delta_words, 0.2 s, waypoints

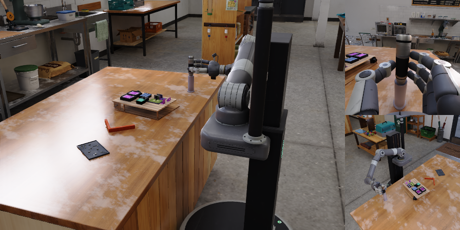R 116 593 2141, -96 -1 27, 27 0 96, 32, tips 0 -30 176, 30 26 178, 0 25 178, -30 24 179. Base. Camera 751, -1 39 92, 100 2 0

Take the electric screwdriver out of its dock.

R near 1 tipaway 0 close 19t500528489i500485495m500484495r500485494 B500500500
